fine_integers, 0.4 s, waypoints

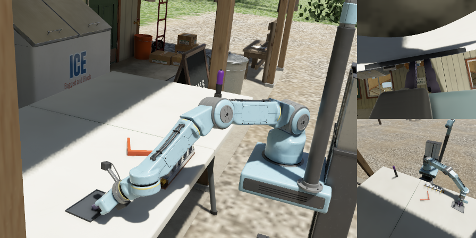R 532 608 18, 76 -1 -64, 1 100 0, 14. Base. Camera -20 1524 720, 31 -88 -36, -93 -36 9
53218,60809,1816,176,22705,-19,1439,0,0,0

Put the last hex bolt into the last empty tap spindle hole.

53222,60840,1814,169,22703,-18,40,0,-1,0
